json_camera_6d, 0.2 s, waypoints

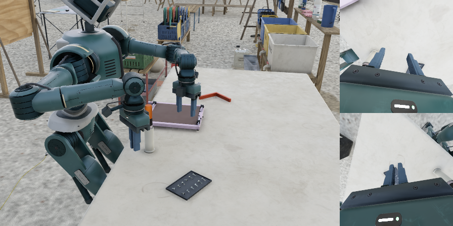R -111 104 1089, -1 91 41, -57 -34 74, 10. L 66 -8 1395, 0 91 41, 75 27 -60, 60. Base. Camera 738, 1 -91 -41
{"right": {"position": [-0.111, 0.104, 1.089], "rotation": [-0.820, 0.226, -0.526, -0.573, -0.344, 0.744], "gripper": 0.010}, "left": {"position": [0.066, -0.008, 1.395], "rotation": [0.656, -0.311, 0.687, 0.754, 0.267, -0.599], "gripper": 0.060}, "base": [0.000, 0.000, 0.000]}

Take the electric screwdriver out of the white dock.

{"right": {"position": [-0.080, 0.118, 1.120], "rotation": [-0.945, 0.130, -0.300, -0.327, -0.385, 0.863], "gripper": 0.008}, "left": {"position": [0.049, -0.043, 1.378], "rotation": [0.817, -0.231, 0.528, 0.576, 0.337, -0.744], "gripper": 0.060}, "base": [0.000, 0.000, 0.000]}
